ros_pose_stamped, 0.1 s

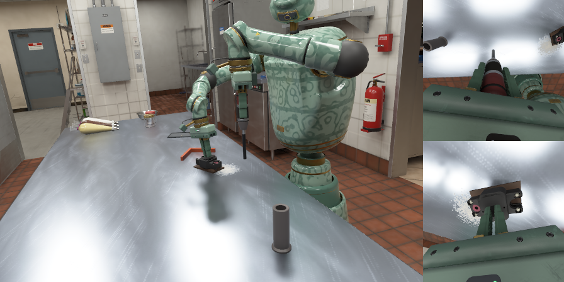R 484 -21 62, -8 13 -99, 46 -87 -15, 7. L 459 322 292, 1 0 -100, -28 -96 0, 34. Base. Camera 804 1164 480, -27 -92 -28, -95 30 -8
right_pose: {position: {x: 0.4842, y: -0.0213, z: 0.0621}, orientation: {x: -0.968, y: -0.240, z: 0.023, w: 0.074}}
right_gripper: {position: 0.0067}
left_pose: {position: {x: 0.4589, y: 0.3217, z: 0.2924}, orientation: {x: 0.990, y: -0.142, z: 0.004, w: 0.000}}
left_gripper: {position: 0.0336}
base: {forward: 0.0000, left: 0.0000, turn_left: 0.000}

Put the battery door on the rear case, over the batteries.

right_pose: {position: {x: 0.4837, y: -0.0203, z: 0.0604}, orientation: {x: -0.970, y: -0.240, z: 0.014, w: 0.039}}
right_gripper: {position: 0.0000}
left_pose: {position: {x: 0.4590, y: 0.3216, z: 0.2932}, orientation: {x: 0.990, y: -0.142, z: 0.004, w: 0.000}}
left_gripper: {position: 0.0236}
